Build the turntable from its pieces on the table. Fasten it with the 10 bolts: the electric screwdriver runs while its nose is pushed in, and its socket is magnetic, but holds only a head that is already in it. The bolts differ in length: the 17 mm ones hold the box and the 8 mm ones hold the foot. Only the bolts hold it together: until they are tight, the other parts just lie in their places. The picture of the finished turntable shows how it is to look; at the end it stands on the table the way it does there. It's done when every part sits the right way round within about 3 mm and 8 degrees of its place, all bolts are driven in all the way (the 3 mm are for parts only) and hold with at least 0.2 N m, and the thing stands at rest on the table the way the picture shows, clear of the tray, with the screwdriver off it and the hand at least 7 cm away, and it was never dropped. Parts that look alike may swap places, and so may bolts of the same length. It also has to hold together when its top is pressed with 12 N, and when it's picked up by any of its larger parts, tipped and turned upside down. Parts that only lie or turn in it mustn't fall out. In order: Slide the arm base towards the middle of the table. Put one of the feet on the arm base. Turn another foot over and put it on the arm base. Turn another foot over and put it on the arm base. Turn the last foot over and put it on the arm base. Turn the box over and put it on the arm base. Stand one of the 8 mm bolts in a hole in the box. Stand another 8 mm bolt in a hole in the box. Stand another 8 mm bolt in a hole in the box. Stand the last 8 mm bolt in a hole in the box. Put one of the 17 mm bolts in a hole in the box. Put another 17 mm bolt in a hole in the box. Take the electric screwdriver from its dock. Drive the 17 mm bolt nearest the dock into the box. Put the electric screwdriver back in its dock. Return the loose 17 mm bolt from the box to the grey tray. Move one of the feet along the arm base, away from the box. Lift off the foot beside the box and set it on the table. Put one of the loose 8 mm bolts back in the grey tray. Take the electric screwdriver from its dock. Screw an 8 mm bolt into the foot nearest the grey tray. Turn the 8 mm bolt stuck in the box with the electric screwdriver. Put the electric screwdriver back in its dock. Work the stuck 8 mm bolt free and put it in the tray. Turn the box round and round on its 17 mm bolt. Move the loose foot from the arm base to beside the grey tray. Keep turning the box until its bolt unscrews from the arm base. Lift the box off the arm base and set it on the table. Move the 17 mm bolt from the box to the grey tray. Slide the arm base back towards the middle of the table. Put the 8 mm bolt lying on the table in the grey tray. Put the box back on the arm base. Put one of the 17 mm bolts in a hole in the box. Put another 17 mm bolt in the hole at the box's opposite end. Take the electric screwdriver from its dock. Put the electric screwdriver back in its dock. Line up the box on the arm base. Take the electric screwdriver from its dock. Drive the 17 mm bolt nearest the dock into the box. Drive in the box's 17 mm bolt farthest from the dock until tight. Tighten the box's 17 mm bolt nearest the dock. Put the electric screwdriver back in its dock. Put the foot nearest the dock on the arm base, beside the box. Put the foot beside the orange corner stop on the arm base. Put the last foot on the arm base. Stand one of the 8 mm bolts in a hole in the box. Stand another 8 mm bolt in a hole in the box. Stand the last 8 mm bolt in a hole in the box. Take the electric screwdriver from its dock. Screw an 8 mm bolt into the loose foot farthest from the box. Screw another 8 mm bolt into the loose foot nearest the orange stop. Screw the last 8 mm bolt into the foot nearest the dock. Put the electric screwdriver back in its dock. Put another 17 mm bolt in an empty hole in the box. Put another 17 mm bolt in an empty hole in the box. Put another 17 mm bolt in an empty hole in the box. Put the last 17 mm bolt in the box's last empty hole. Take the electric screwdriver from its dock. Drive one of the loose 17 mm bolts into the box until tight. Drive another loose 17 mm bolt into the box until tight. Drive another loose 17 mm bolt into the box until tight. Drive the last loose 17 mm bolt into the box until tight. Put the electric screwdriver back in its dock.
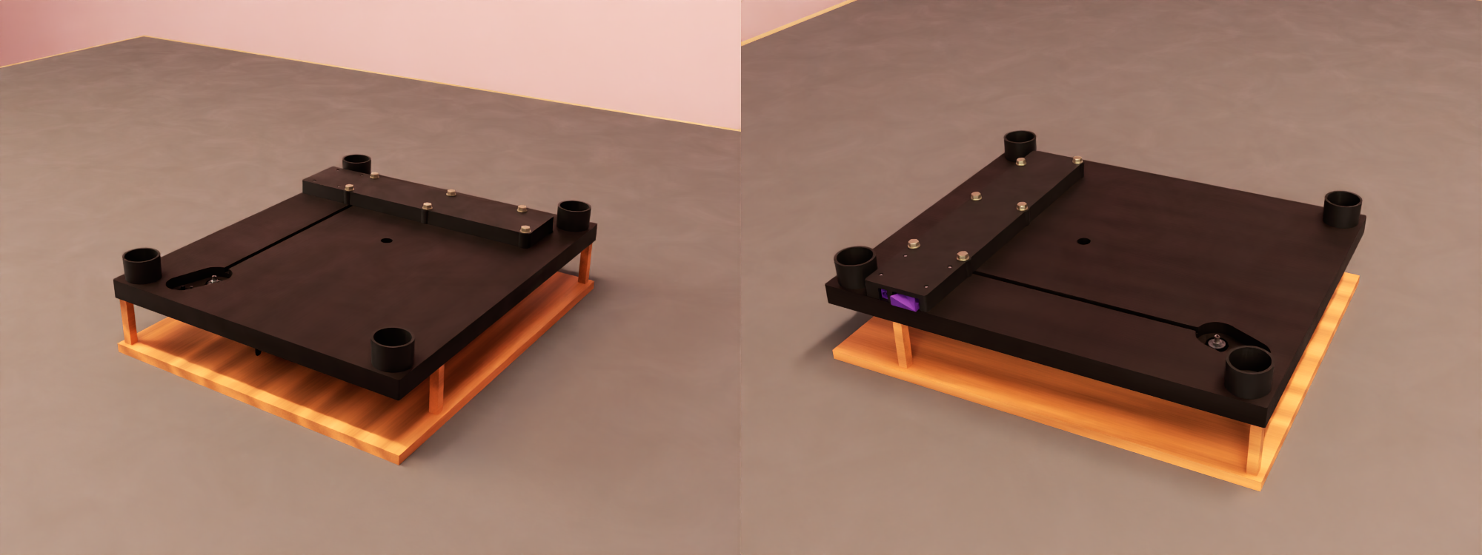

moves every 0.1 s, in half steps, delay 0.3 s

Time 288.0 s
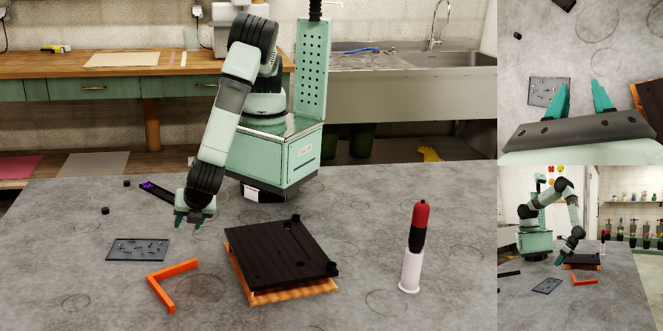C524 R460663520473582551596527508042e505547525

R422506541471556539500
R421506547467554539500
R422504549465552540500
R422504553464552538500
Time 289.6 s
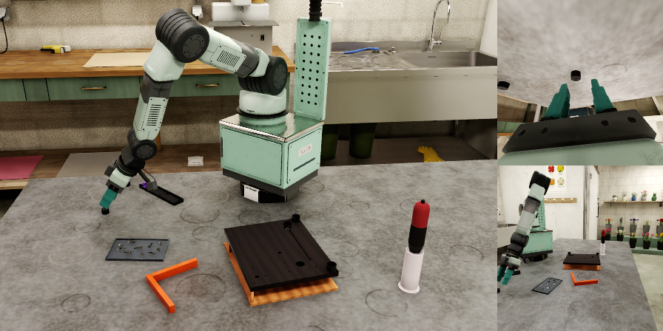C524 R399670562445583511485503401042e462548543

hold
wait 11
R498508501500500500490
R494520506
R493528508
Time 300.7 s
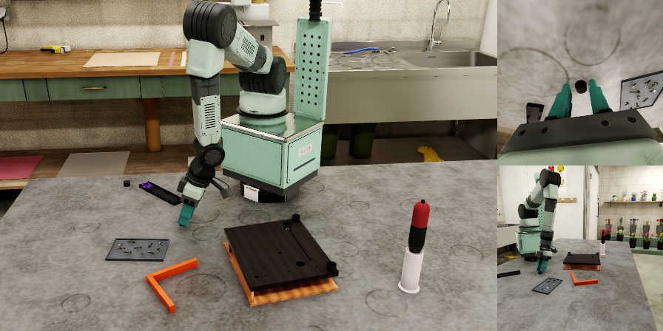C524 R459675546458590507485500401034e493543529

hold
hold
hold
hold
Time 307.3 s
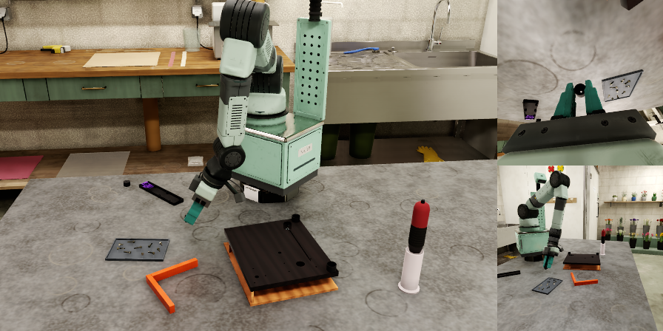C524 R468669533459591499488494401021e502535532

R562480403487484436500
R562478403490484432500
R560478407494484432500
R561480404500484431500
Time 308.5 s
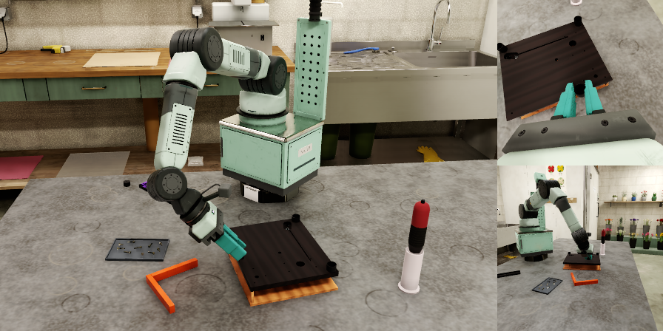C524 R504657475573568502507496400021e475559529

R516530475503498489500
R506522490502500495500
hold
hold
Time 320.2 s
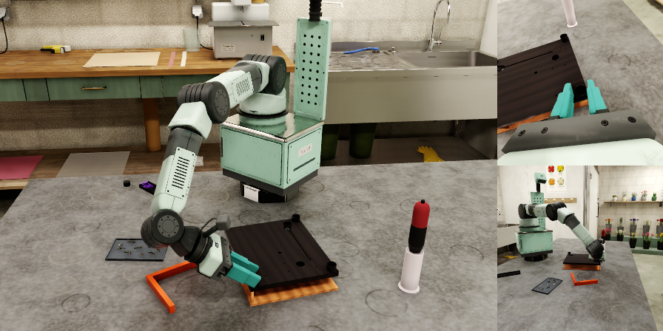C524 R510662464582557509511500401028e478581524

R405496544490512515500
R397502549488514516500
R393504551487516519500
R395506550489518522500
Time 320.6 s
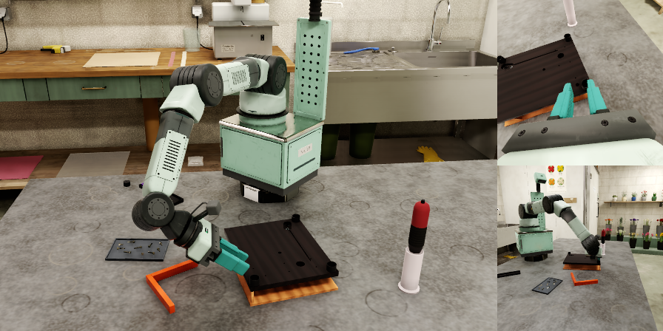C524 R499658469579561503506497400042e471569529

R399506550489518525500
R399506552490518526500
R402506558491520528500
R402506562492520530500
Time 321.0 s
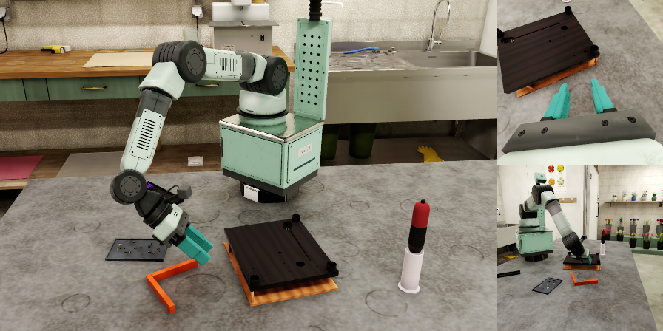C524 R478658479569571488495488401042e461557539

R406506565494520531500
R409506567497520531500e488454544
R410504573498522533500
R418504574500522532500
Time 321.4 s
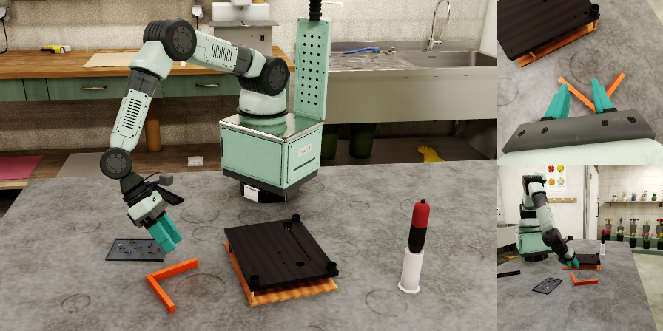C524 R457660491551582474485479403042e456546550

R419506580503522535500
R427506582505520534500
R428506589508522535500
R430506592511522533500
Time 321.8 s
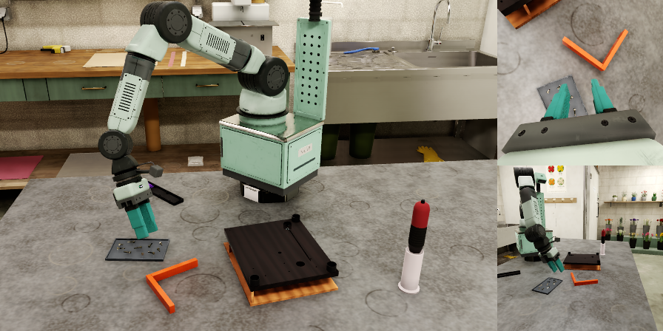C524 R439661506526591467475473407042e453538559

R437506593513520532500
R444506596515520531500
R448508600518520529500
R450506604520520528500
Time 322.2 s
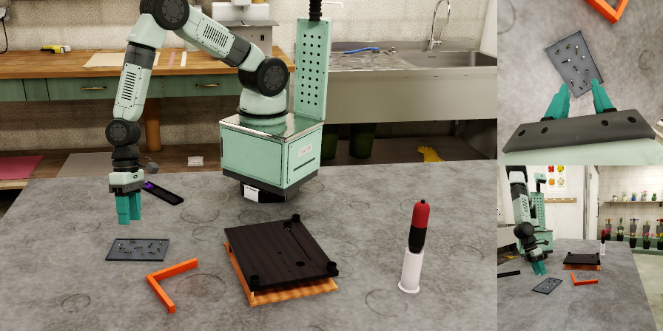C524 R423662527495596472467472410042e451533568

R455506603521520525500
R461506607523520524500
R469508607523520521500
R472508610524518519500
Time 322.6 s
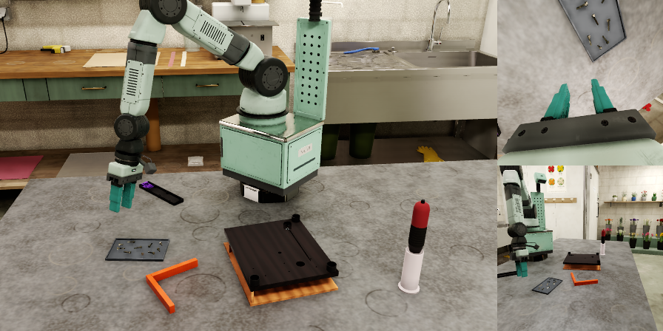C524 R414664546476596485461476411042e450531574

R479508610524518514500e491512500
R484506610523518512500
R489506612525516511500
R489506612524514510500
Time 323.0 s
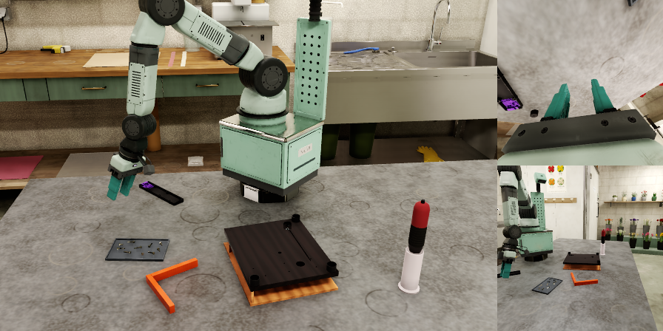C524 R407665568461592505452484414042e448532574

R490508609520514507500
R491510606517514506500
R494514595516510505500
R497524564511506503500
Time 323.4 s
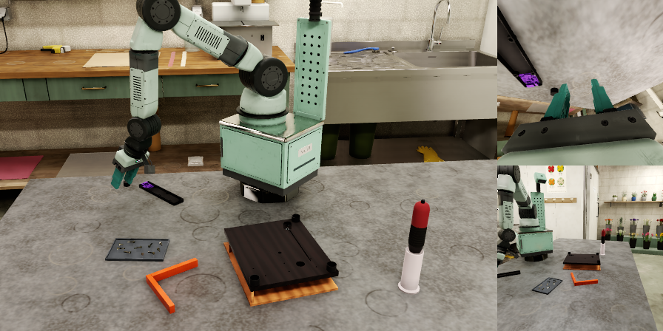C524 R405666591456587524443494418042e445536576

R499530535505504502500
R499520514503502501500
hold
R500500500
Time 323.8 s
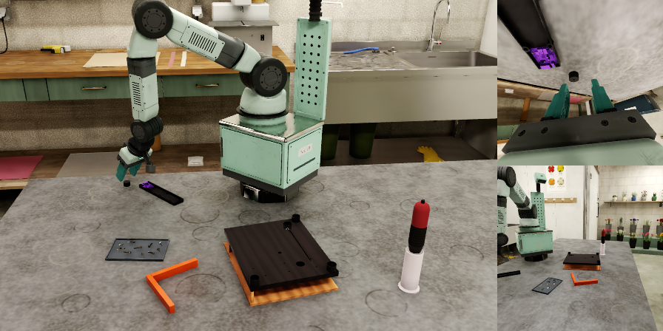C524 R403670608456583535438500422042e439542580

hold
hold
hold
hold
hold
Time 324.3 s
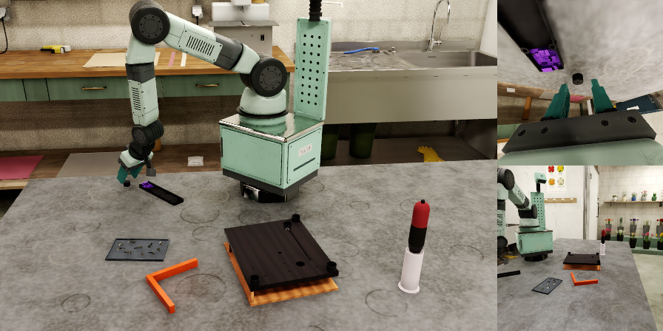C524 R403672609456582536437500422042e439543580

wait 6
R499502503500500500490
R498514508
R495524512
R496528509e482526517
R497522504
R498514501
R500508500
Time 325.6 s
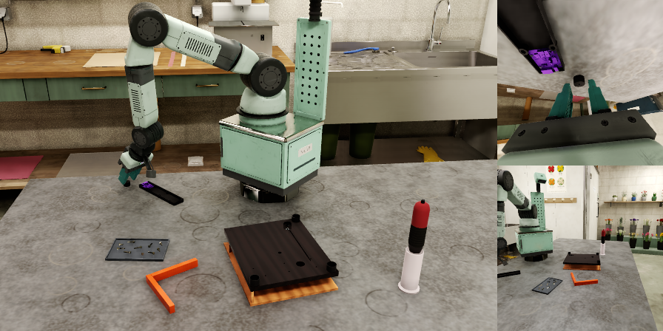C524 R403675611456582536437500422032e436547582

hold
hold
R500502500500500500468
hold
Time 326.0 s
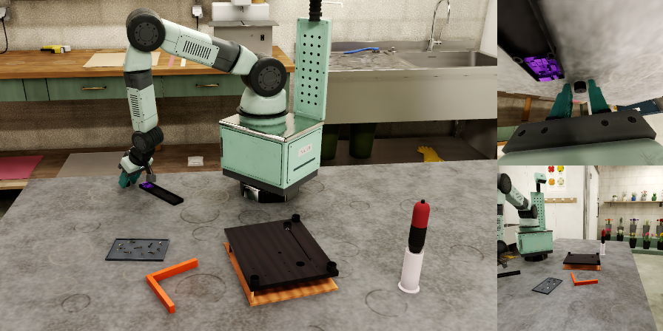C524 R402678611456582536437500422032e435549582

hold
hold
hold
hold
hold
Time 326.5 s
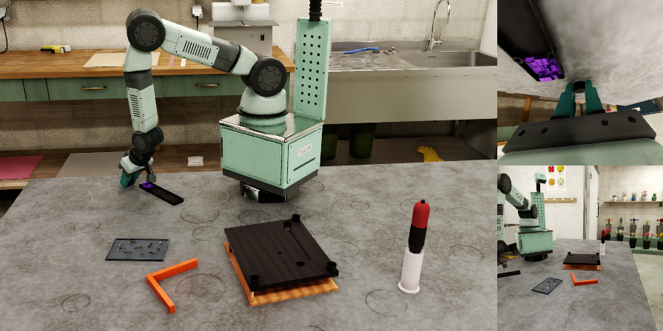C524 R403678611456582536437500422021e435549582

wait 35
R500500500
R500492500
R503480496497500499500
R513470486493498495500
R528470468487492489500
R547482446475486480500
R561494429465482471500
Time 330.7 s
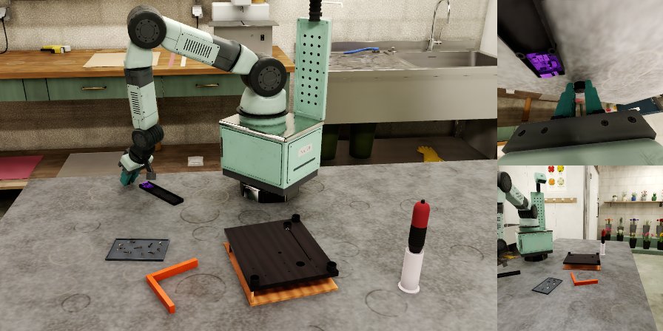C524 R404674610457584534438499422021e437544583

R568500421460478461500
R567502419458476455500
R564500423459474447500
R564498425463474443500
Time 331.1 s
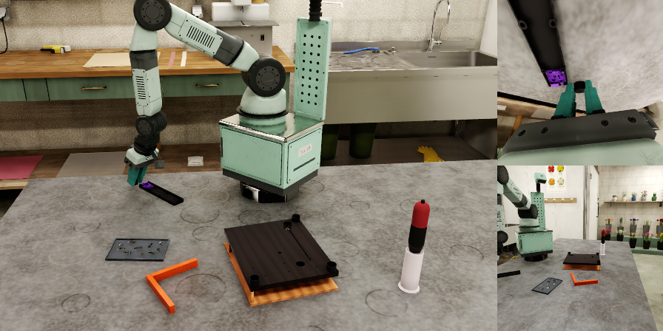C524 R415672596471595510447493416021e440535594

R564498425466474439500
R564500425472474438500
R564500423476474433500
R563500424484474435500
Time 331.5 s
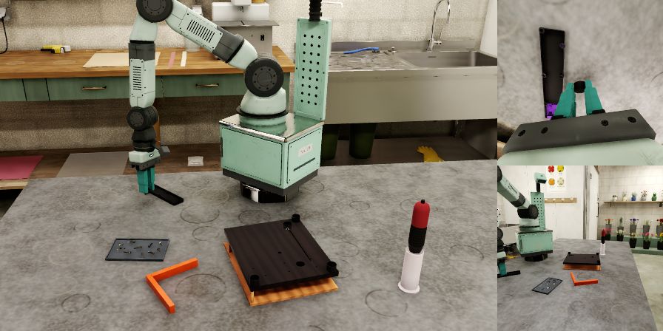C524 R428672581510598483459488410021e439535603

R566500422489472435500
R568502421495474438500
R568502421499476445500
R565504424501482456500
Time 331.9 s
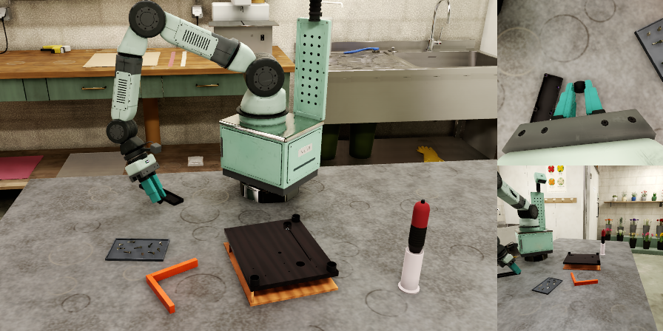C524 R441671565556580477472493404021e433548594

R559510430500488472500
R547518444501494486500
R525524467
R511526487
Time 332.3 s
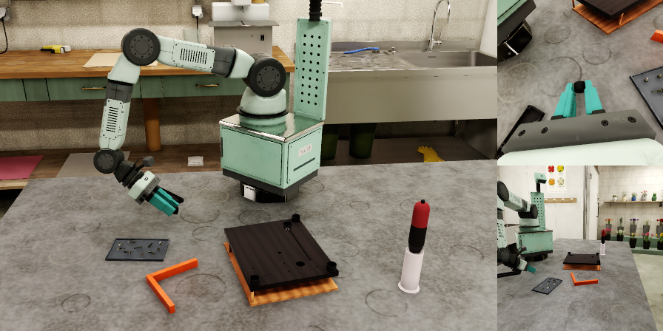C524 R455672550580558487484500401021e430563581

R503518496
hold
R500500500
hold
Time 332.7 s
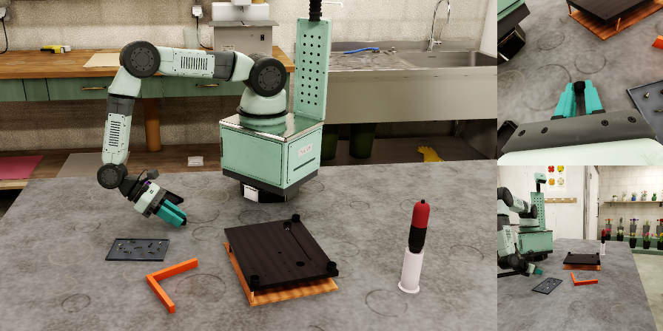C524 R458677545582557488485500401021e430569577

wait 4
R500500500500500500514
R500500500500500500513
hold
hold
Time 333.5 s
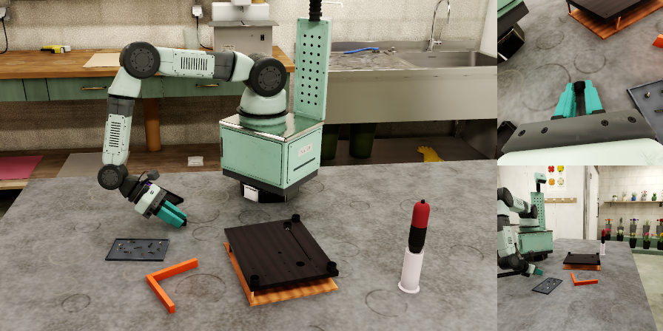C524 R458677545581557488485500401021e431568577

R500500500500500504500
R500498500503500521500
R500496500506500543500
R502492499510500559500
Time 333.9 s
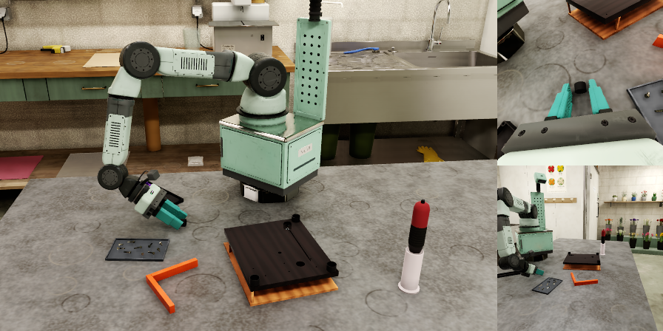C524 R458677545581558488485500401034e431568577

R502492499510500568500
R502496499512500571500
R503496501512500574500
R503498501512500574500
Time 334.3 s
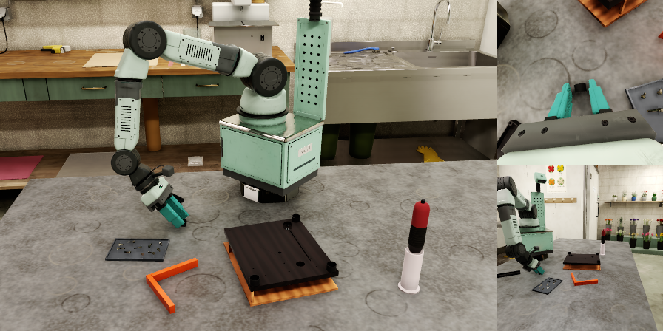C524 R459676545555583492485500401034e439549571

R502498499511500572500
R503498496511498569500
R502498499509500566500
R500500500509500561500
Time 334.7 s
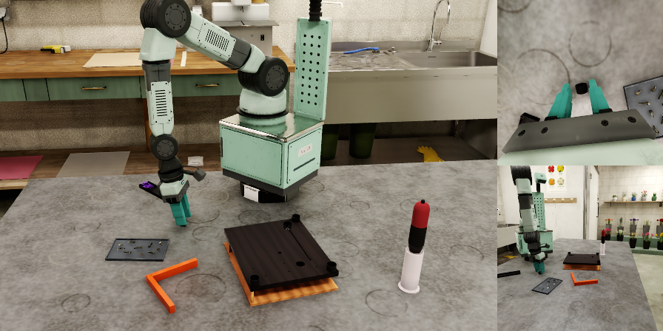C524 R460676545500600501484501401034e460536554

R500502500509500557500
R499502498509500552500
R497502499508500546500
R499502498505500529500
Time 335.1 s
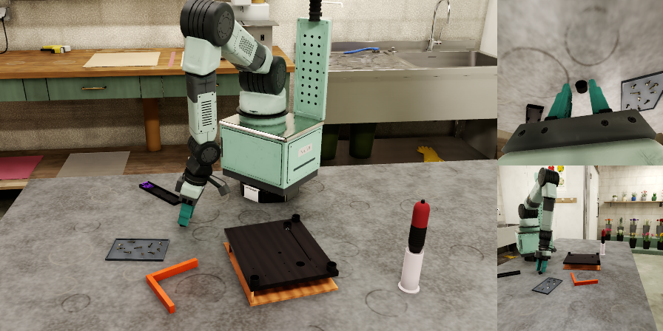C524 R460675545464593506484500401034e489540532

R500502500502500512500
hold
hold
hold
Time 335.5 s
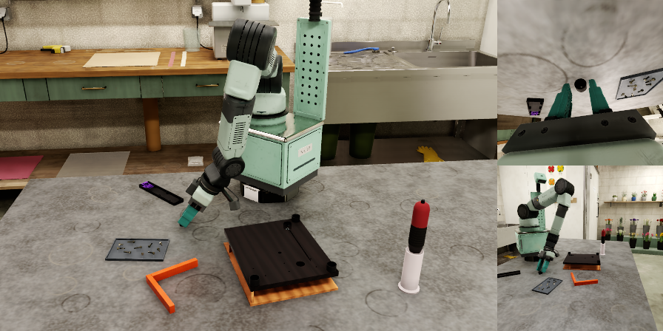C524 R459676545444582509484500401034e508549524

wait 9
R500500500500500500503
R502504499
R503512496
R503514496500500500496
R499510498
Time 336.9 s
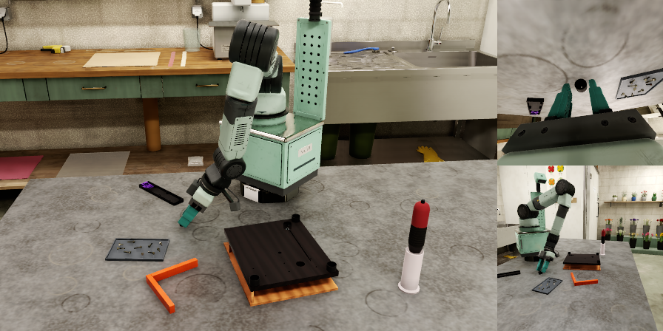C524 R459676546444582509484500401034e508550523

R500504500
R500502500
hold
R500502500500500500468
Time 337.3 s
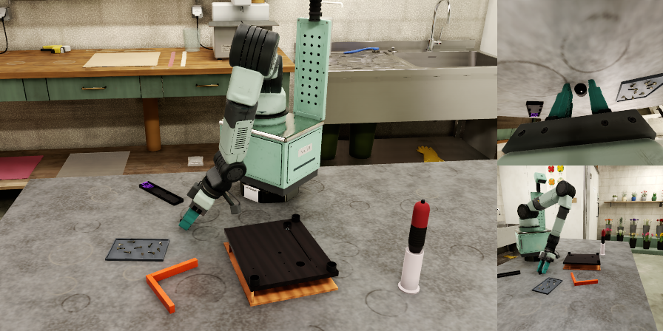C524 R460678545444582509484500401033e508551523

hold
hold
hold
hold
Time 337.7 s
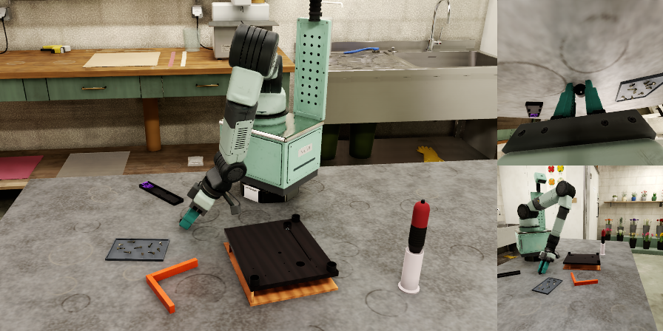C524 R460678545444582509485500401021e508552523

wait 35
R498498501
R498488501
R505474497500500496500
R515462489499502489500
R531458478498506476500
R550460463494512457500
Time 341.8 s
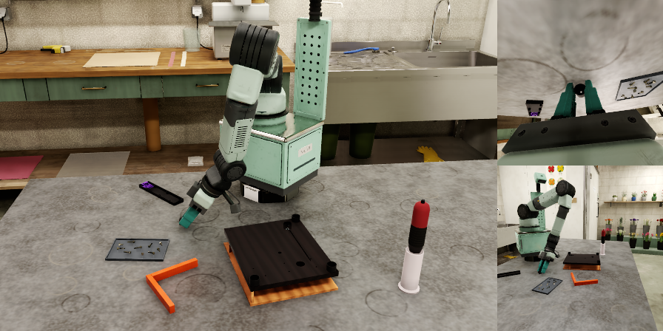C524 R460675545445583509484500401021e509549524

R560466455488514442500
R560472455485514433500
R552476462482512432500
R546476463481512433500
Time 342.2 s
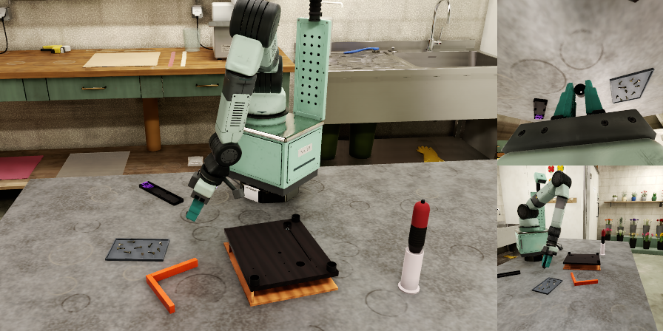C524 R471667537475596507477501403021e506532533

R542478465478512432500e366490571
R540480466478510432500
R540480466475510431500
R541480468473510432500
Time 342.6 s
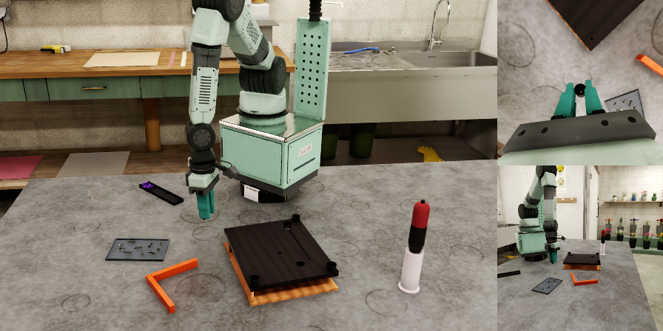C524 R480662530521597494469500405021e482525547

R544482464473512432500
R547486462475510436500
R543498467479508446500
R528516477484506463500
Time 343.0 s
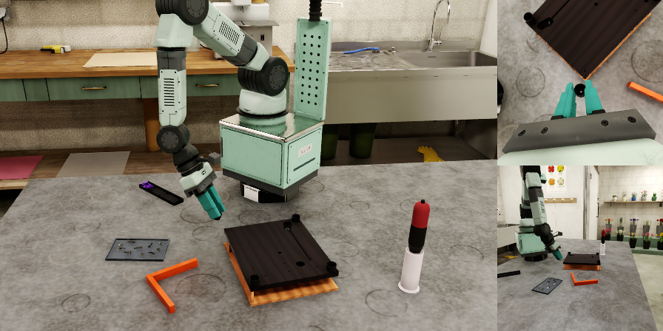C524 R488658523557579477463500407021e460533556

R514522488492504482500
R504514495
R502504499499500498500
hold
